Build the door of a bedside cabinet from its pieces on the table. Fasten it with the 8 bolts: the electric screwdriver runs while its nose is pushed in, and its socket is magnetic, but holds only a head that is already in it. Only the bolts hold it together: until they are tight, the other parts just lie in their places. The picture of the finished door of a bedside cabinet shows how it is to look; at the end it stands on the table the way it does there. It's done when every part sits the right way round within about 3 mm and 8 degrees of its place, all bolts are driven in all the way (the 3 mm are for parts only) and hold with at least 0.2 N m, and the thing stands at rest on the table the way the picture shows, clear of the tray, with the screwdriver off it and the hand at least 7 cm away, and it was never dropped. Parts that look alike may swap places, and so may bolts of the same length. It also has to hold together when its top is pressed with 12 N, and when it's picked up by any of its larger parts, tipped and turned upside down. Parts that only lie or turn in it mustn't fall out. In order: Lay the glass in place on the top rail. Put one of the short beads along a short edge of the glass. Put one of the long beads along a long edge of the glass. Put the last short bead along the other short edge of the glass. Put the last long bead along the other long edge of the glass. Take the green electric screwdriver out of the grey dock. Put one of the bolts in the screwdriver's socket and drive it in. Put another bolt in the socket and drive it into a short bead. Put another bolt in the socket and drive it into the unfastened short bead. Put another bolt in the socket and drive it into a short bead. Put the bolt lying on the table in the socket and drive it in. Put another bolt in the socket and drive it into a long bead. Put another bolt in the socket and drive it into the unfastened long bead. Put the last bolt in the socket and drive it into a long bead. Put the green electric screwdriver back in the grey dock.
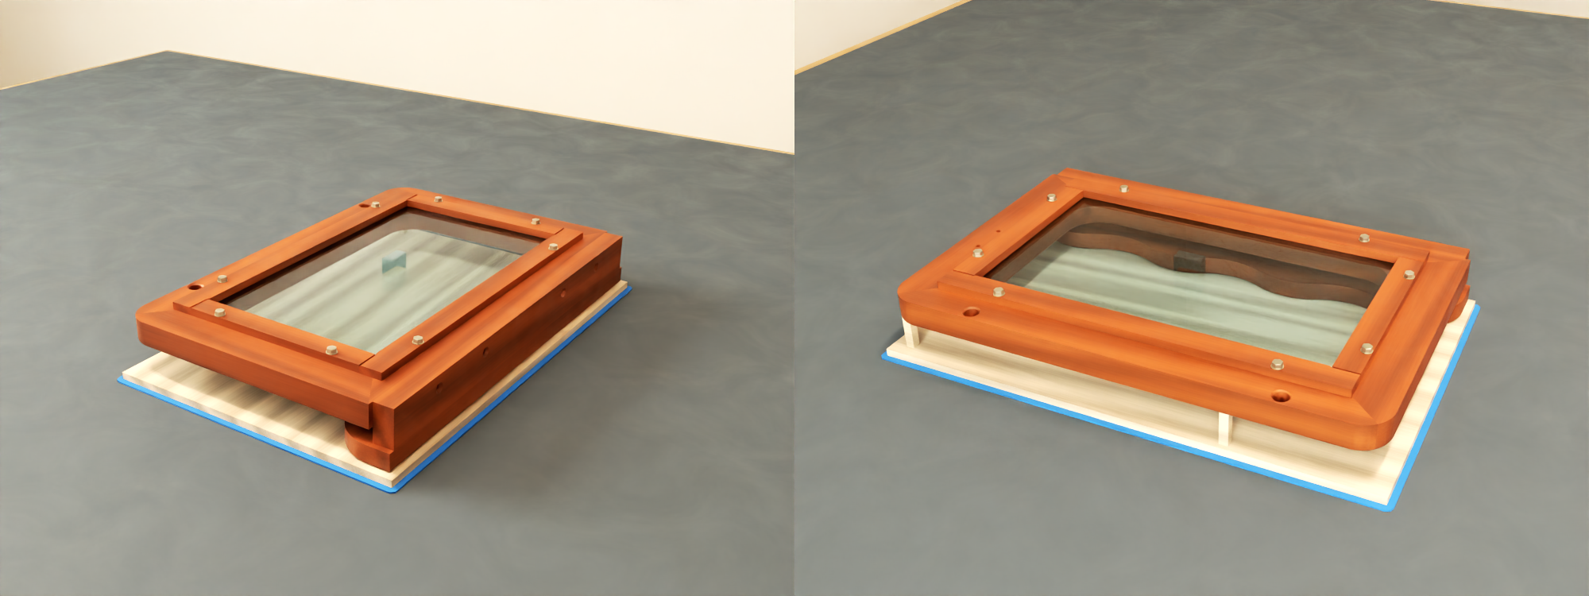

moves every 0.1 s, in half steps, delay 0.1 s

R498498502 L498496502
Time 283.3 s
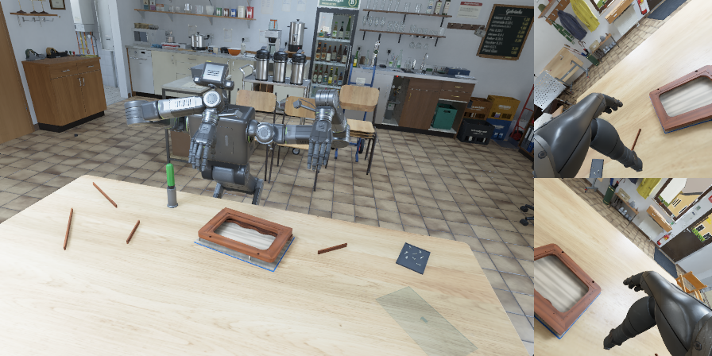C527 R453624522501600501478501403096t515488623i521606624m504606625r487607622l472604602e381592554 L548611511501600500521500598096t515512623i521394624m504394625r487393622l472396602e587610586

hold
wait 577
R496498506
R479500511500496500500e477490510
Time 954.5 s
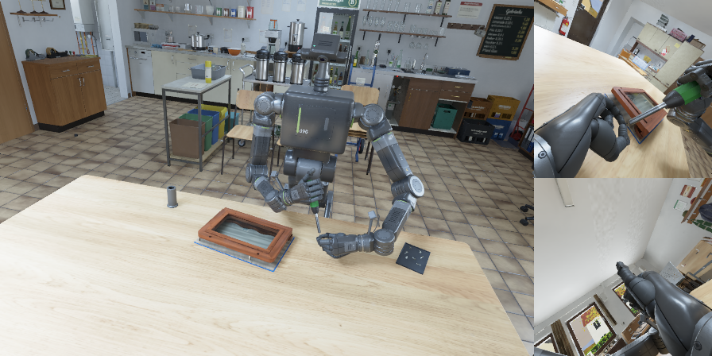C527 R563628504593466514494450414000t565595580i522546577m505542573r489540572l472542574e499667592 L559675485434531568572503569000t518459606i519446608m506455563r490457556l478458551e651643530

hold
hold
hold
hold
hold
Li501505497
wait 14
L498498500502500502500
L498498502505500510500e492506501
L496498504509500519500
L496498506508500523500
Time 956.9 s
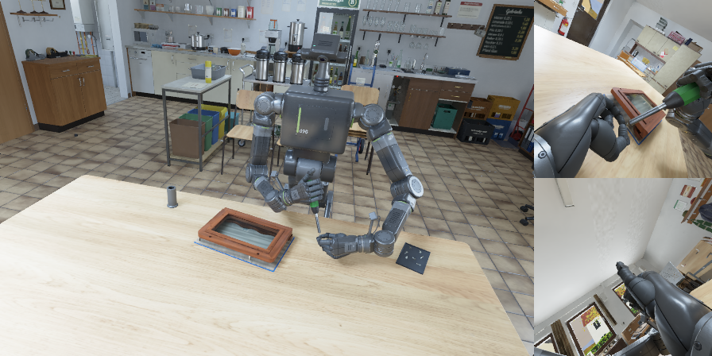C527 R563628504593466514494450414000t565595580i522546577m505542573r489540572l472542574e499667592 L559675485432525569572505569000t518459606i519446608m506455563r490457556l478458551e649645530

L496496506509502521500
hold
hold
L498496502
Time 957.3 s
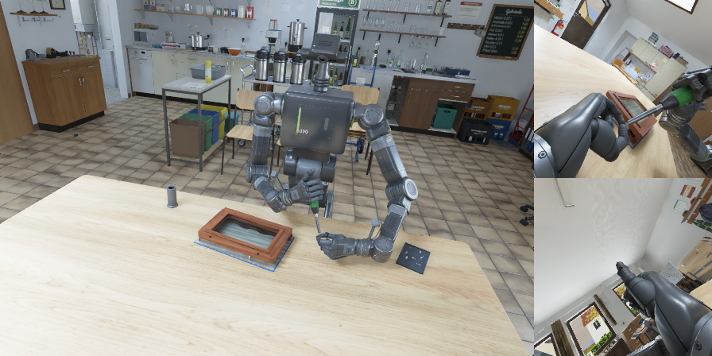C527 R563628504593466514494450414000t565595580i522546577m505542573r489540572l472542574e499667592 L559674486431516570572509569000t518459606i519446608m506455563r490457556l478458551e646647531

L496494502
L496496504500504498500
L496496504502506496500
Rl500500498 L496496502502508496500
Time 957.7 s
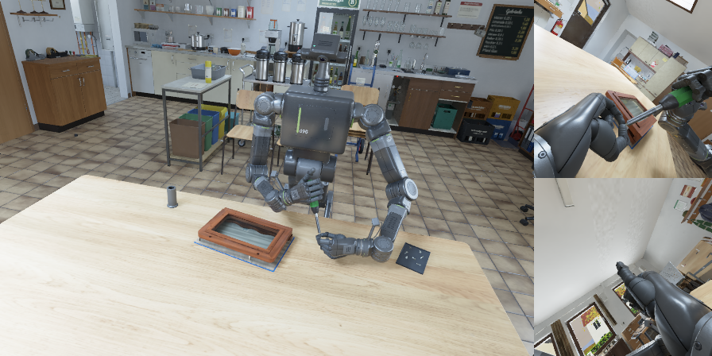C527 R563628504593466514494450414000t565595580i522546577m505542573r489540572l472542574e499667592 L558674486433517572574507567000t517459606i519446608m506455563r490457556l478458551e646647530

L496496500502510496500
L496498500502510496500
L496498498502510496500
L500496498502510496500
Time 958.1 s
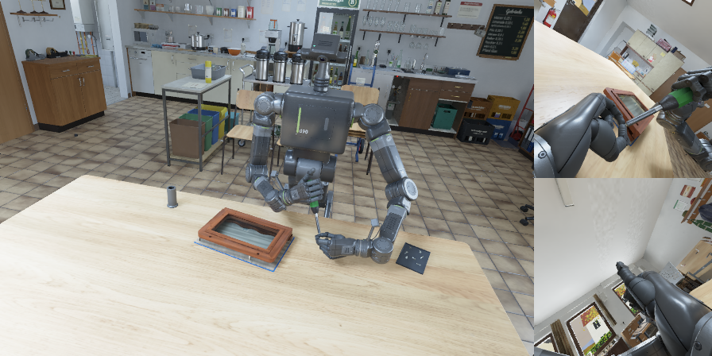C527 R563628504593466514494450414000t565595580i522546577m505542573r489540572l472542573e499667592 L558674486437517576578505563000t517459606i519446608m506455563r490457556l478458551e644645527

L502496500502510496500
L502496502502510496500
L500500504502510496500
L498498504502510496500
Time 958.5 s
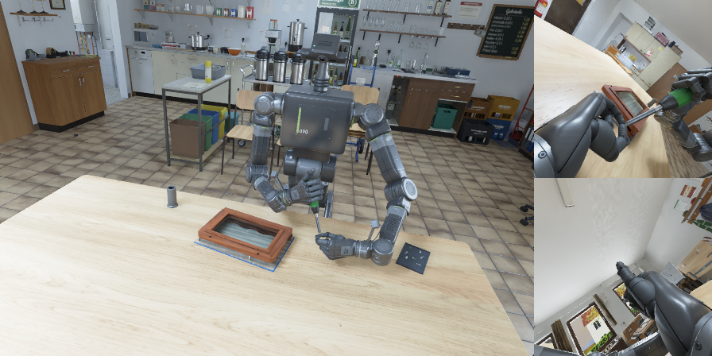C527 R563628504593466514494450414000t565595580i522546576m505542573r489540572l472542574e499667592 L559673486443517580582502558000t517459606i519446608m506455563r490457556l478458551e642644524

L496498504502508496500
hold
L496496502
hold
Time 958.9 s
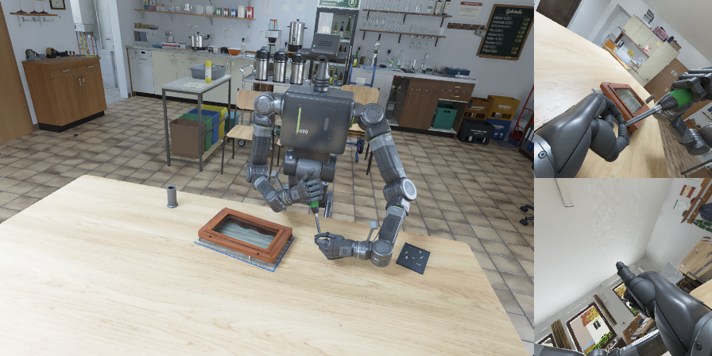C527 R563628504593466514494450414000t565595580i522546576m505542573r489540572l472542573e499667592 L559673487446517582584500555000t517459605i519446608m506455563r490457556l478458551e641643523

hold
L498498500
L498502498
L500504498
L502504500
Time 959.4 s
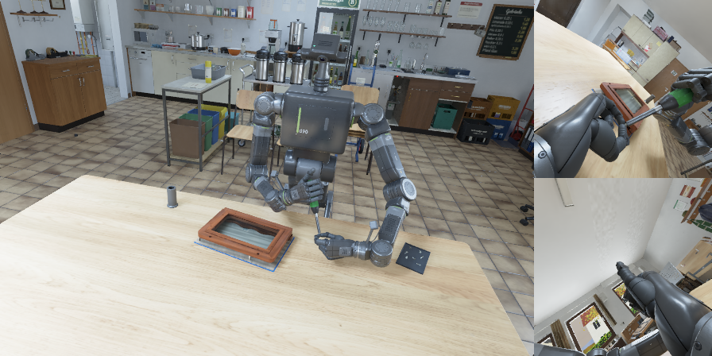C527 R563628504593466514494450414000t565595580i522546576m505542573r489540572l472542573e499667592 L559674486446517582584500555000t517459605i519446608m506455563r490457556l478458551e640643523

Rm500501495 L502502500
hold
hold
hold
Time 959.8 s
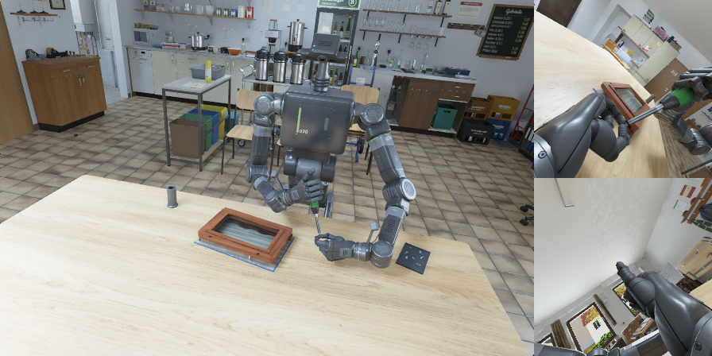C527 R563628504593466514494450414000t565595580i522546576m505541573r489540572l472542573e499667592 L559674486446517582584500555000t517459605i519446608m506455563r490457556l478458551e640643523

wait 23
Lt502495497
hold
hold
hold
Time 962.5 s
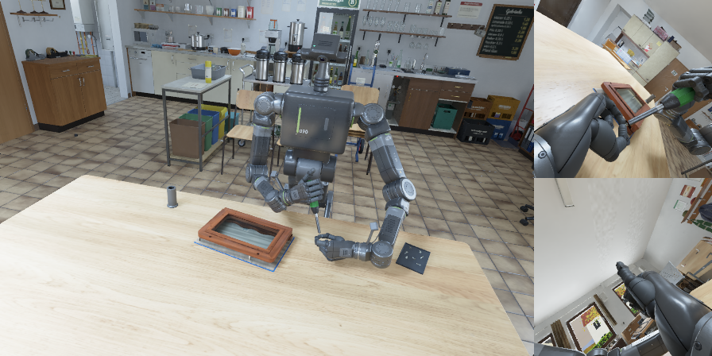C527 R563628504593466514494450414000t565595580i522546576m505541573r489540572l472542573e499667592 L559674486446517582584500555000t518459606i519446608m506455563r490457556l478458551e640643523

hold
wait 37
L498498502500496500500
L498496502498488502500
L500496504494482502500
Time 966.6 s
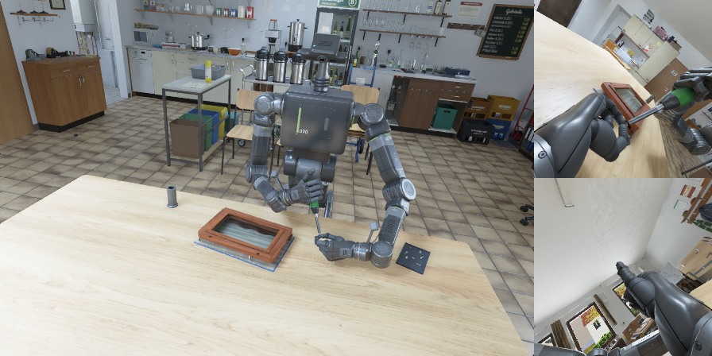C527 R563628504593466514494450414000t565595580i522546576m505541573r489540572l472542573e499667592 L559674486445517582583500556000t518459606i519446608m506455563r490457556l478458551e641644524

L500496504494482504500
L498496502496484502500
L498496502e515500509
L498494502
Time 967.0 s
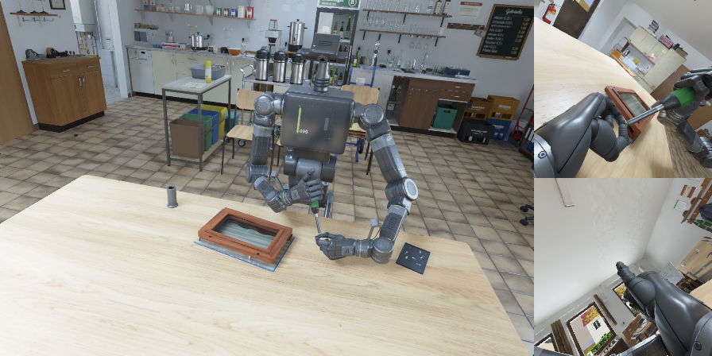C527 R563628504593466514494450414000t565595580i522546576m505541573r489540572l472542573e499667592 L558674486435519574576503565000t518459606i519446608m506455563r490457556l478458551e646645528

hold
L498496502498498500500
L498496504498496502500
L498496504498492504500
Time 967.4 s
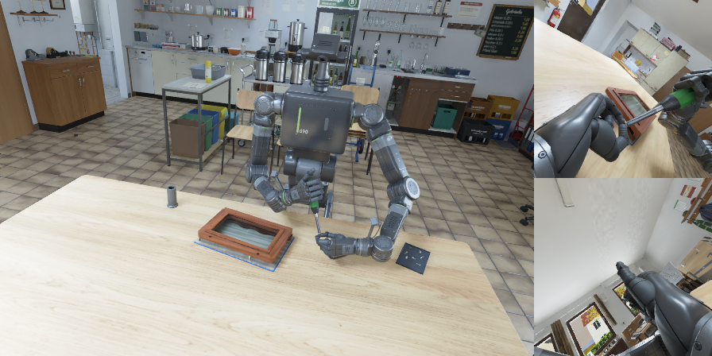C527 R563628504593466514494450414000t565595580i522546576m505541573r489540572l472542573e499667592 L558674486435519573575504566000t518459606i519446608m506455563r490457556l478458551e647645529

L498496502498492504500
Rl500500498 L498496502498490504500
L498496500498490504500
L498496500496490504500
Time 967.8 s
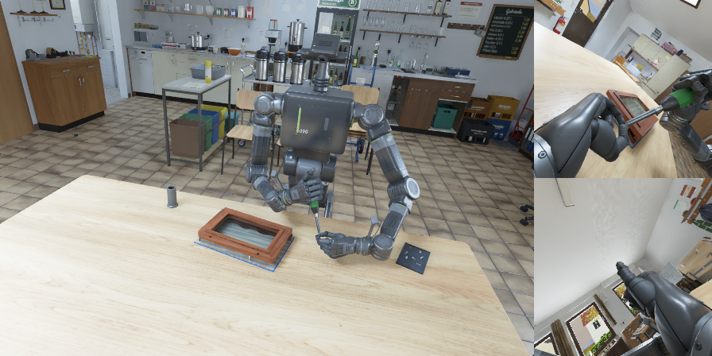C527 R563628504593466514494450414000t565595580i522546576m505541573r489540572l472542573e499667592 L558673486429518568570507571000t518459606i519446608m506455563r490457556l478458551e648646532

L500496500496490504500t501495497
L502498502498492504500
L502498502498492504500
L502498502498490504500
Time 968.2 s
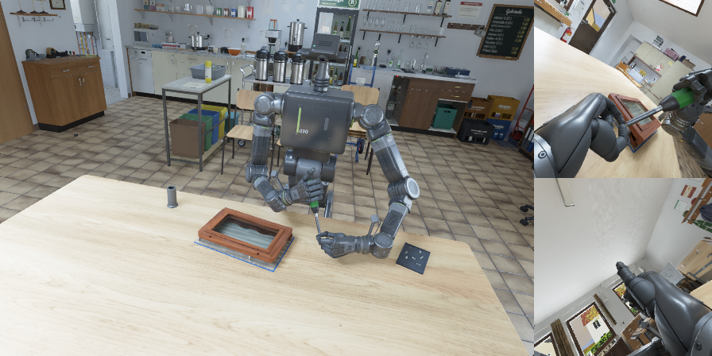C527 R563628504593466514495450414000t565595580i522546576m505541573r489540572l472542573e499667592 L558673486426518564566510574000t518459606i519446608m506455563r490457556l478458551e650648535

L500500504498490504500
L498500504498492502500
hold
L498496502
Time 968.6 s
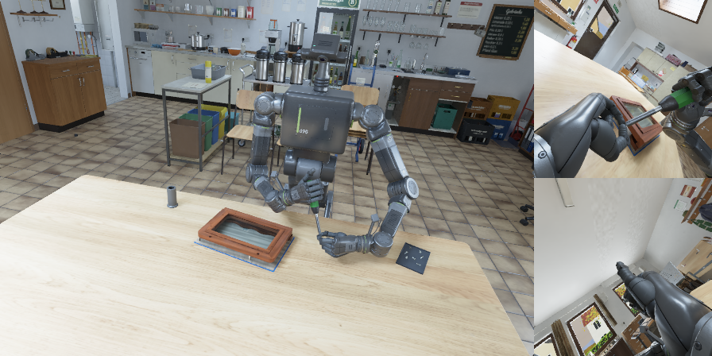C527 R563628504593466514494450414000t565595580i522546576m505541573r489539572l472542573e499667592 L558673486422517560562512578000t518459606i519446608m506455563r490457556l478458551e651649538

hold
L498498500
L498500500
L500504498
L500504498
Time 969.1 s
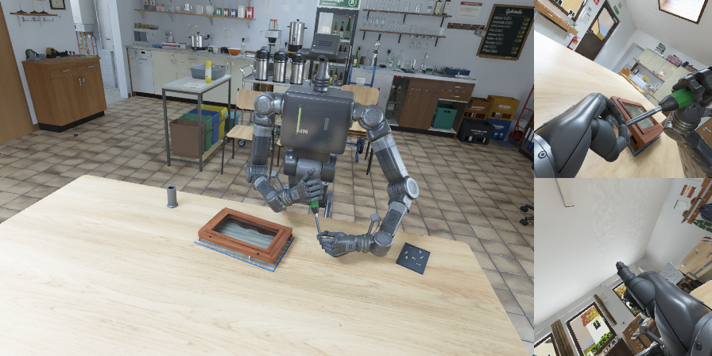C527 R563628504593466514494450414000t565595580i522546576m505541573r489539572l472542573e499667592 L558673486422517560562512578000t518459606i519446608m506455563r490457556l478458551e650649537

L500504498
hold
Lt500494497
L498500500
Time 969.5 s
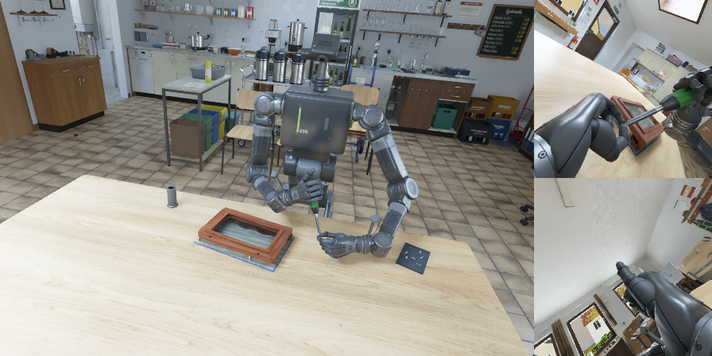C527 R563628504593466514494450414000t565595580i522546576m505541573r489539572l472542573e499667592 L558674486422517560562512578000t518459606i519446608m506455563r490457556l478458551e650649537

hold
hold
hold
hold
hold
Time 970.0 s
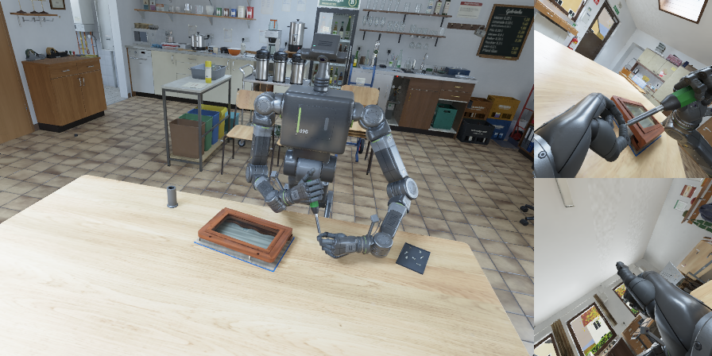C527 R563628504593466514494450414000t565595580i522546576m505541573r489539572l472542573e499667592 L558674486422517560562512578000t518459606i519446608m506455563r490457556l478458551e650649537

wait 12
Lt499494497
hold
hold
hold
hold
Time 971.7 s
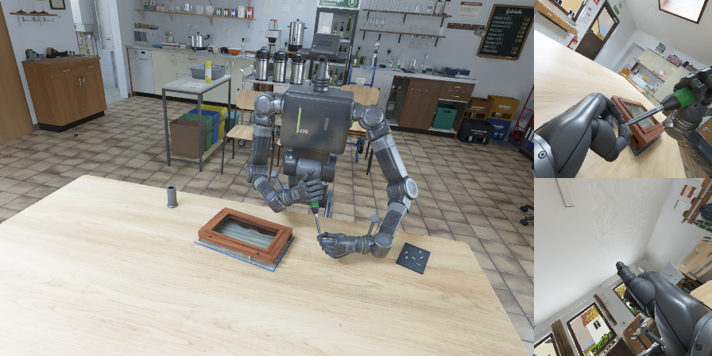C527 R563628504593466514494450414000t565595580i522546576m505541573r489539572l472542573e499667592 L558674485422517560562512578000t517459606i519446608m506455563r490457556l478458551e650649537

Lt501495496
hold
hold
hold
